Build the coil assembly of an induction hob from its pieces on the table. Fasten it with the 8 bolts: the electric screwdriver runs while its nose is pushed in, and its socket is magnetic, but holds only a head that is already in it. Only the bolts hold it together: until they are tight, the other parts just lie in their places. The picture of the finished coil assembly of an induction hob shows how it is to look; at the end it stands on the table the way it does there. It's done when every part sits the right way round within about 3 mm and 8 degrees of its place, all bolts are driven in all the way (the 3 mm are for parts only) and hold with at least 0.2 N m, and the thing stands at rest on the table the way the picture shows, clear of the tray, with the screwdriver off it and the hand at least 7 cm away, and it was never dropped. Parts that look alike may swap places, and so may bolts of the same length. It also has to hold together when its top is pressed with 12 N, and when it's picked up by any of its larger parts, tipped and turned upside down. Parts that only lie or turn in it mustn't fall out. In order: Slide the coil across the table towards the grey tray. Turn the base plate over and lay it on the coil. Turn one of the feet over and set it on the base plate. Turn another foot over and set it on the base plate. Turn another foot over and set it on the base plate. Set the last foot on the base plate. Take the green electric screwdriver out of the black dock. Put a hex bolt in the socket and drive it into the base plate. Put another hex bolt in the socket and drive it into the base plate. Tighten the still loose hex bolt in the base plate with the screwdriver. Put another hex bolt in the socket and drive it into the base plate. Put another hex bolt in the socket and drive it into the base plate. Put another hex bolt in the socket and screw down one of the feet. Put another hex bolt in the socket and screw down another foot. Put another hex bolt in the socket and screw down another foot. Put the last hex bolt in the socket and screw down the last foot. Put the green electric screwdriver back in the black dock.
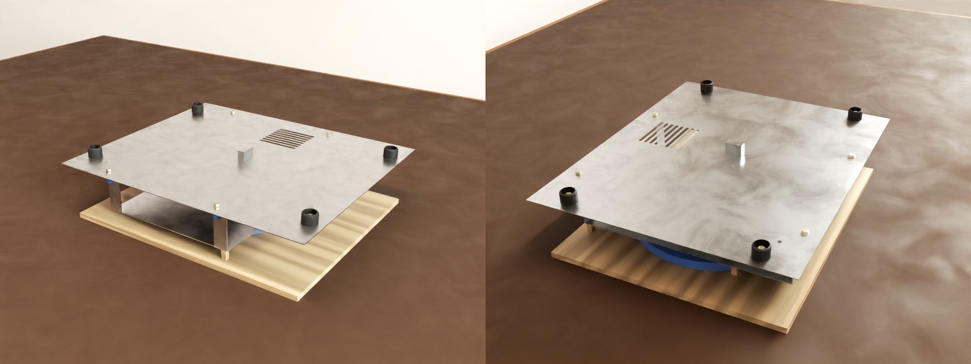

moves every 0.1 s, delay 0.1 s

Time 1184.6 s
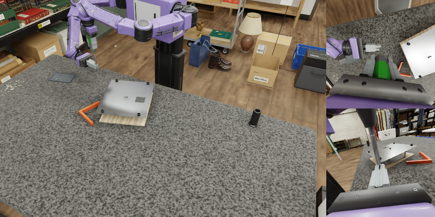C541 R404703576580511441441499419003e368636665 L404671577501600501569500427033e480631545

L500504499
hold
L501504498
L502502499
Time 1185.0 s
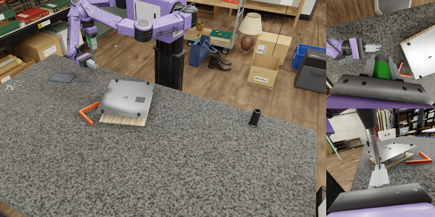C541 R404703576580510441441499420003e368636665 L404671576501600502569500427033e480631545

L502502499
R501499500500500500500
R501498500 L501502501
L501502502
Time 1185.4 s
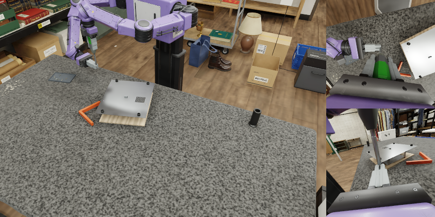C541 R404703576580510441441499419003e368636665 L404672576501600501569500427033e480631544

hold
L500501502
L500500500e499505502
R500500500500500500500e500500500 L501499500500500500500e500500500
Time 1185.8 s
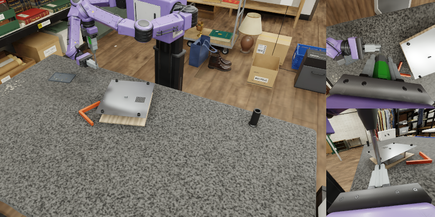C541 R404702576580510441441499420003e368636665 L404672576501600501569500427033e480631544

hold
L501501500
hold
hold
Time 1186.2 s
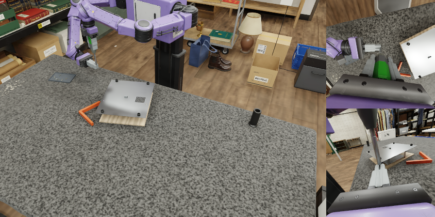C541 R404703576580510441440499420003e368636665 L404671576501600501569500428033e480631544

hold
R501499500
hold
hold
hold
L500500500
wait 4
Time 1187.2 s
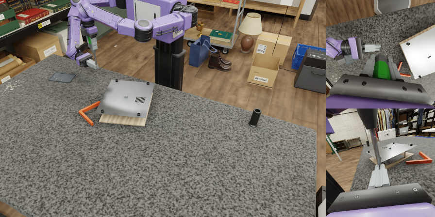C541 R404703576580510441440499420003e368636665 L404671576501600501569500428033e480631544

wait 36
R500499500500500500515
R500499500500500500509
hold
hold
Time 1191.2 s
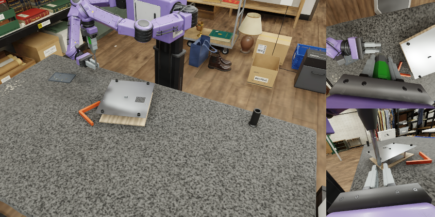C541 R404702576580510441440499420014e368635665 L404672576501600501569500427033e480631544

L500498501
hold
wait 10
L500497500
R499500502 L501494500
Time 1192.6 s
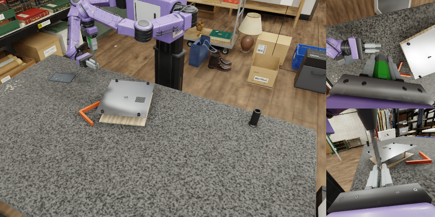C541 R404703576580510441440499420012e368636665 L404672576501600501569500427033e480631544

R496499504 L501489499
R491499507 L505487495
R486499511 L512488485
R481499515 L521491473e520499475
